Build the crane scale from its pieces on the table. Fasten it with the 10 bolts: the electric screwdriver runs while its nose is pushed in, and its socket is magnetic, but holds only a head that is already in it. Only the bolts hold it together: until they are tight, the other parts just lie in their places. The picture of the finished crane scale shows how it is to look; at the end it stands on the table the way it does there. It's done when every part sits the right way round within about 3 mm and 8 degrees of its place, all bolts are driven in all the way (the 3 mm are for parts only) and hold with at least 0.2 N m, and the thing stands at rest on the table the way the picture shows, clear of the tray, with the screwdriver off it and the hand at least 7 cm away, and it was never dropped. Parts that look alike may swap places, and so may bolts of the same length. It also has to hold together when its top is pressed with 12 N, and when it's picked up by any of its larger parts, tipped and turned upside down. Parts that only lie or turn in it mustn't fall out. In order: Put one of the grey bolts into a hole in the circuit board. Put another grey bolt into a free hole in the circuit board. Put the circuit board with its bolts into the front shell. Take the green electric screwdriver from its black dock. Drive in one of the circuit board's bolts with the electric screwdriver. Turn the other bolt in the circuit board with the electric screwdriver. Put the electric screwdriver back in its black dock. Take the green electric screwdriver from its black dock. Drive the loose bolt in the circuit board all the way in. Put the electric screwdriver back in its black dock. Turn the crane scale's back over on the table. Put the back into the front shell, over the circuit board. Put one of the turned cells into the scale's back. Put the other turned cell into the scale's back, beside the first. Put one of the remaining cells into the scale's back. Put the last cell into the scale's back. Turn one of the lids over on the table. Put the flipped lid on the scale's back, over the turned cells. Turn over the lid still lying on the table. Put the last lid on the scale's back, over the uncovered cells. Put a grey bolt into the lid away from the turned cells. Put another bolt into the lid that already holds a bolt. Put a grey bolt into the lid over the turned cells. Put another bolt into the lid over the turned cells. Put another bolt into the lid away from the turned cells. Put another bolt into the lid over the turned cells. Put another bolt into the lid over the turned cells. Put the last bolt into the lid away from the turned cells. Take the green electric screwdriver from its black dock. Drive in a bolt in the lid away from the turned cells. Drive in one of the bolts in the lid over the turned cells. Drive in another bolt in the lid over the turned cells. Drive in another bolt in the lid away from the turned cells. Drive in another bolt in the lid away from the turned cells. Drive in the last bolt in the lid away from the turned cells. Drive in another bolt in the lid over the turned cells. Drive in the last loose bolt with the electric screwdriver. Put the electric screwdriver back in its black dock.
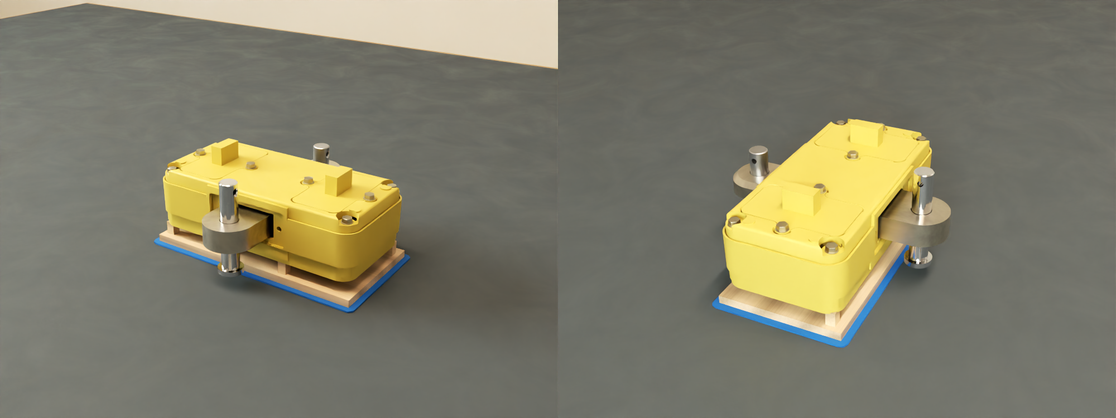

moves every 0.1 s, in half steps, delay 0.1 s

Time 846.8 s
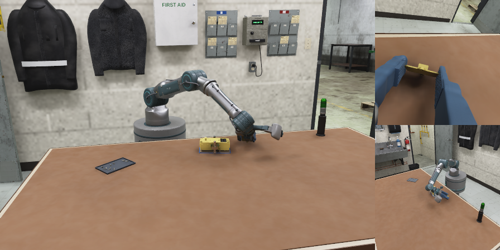C516 R582632629534557575592497461057e505557650

R491514486449498515500
R493514488435498521500
R493514488431498524500
R493510490429500524500
R495508490429500524500
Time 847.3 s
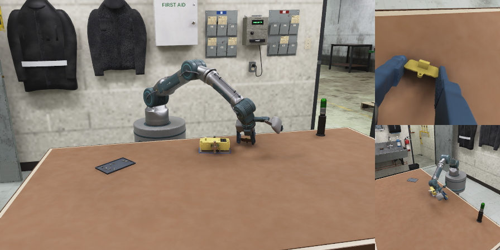C516 R580635625524585546593493463058e506541660

R496506494439498519500
R496504496455498516500
R498504498474500509500
R500500502488500503504
R500500502
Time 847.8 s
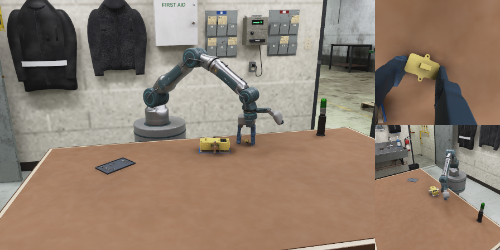C516 R579637622509599504594493467055e508528674

hold
hold
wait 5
R500500502498500500515
R500500502498500500514
hold
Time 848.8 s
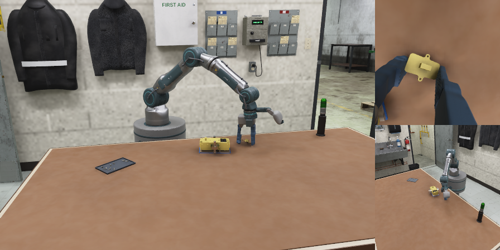C516 R579637622509600502594492467061e508528675

hold
hold
hold
hold
R500496502
R502492500
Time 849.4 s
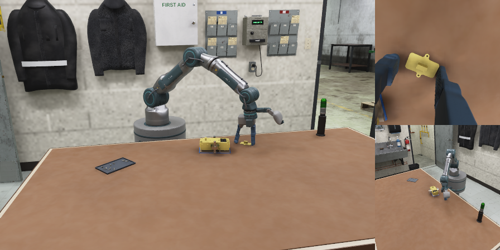C516 R579637622509600502594492467069e508528675

R502482500
R500470500
R500462502
R500464502
R500478502
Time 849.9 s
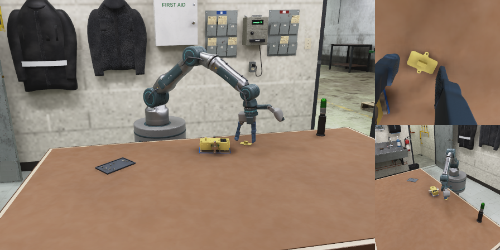C516 R579632622509600502594492467069e507527675

R500490502
hold
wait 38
R498498502500500500487
R494494500500502502500
R488486495500508504465
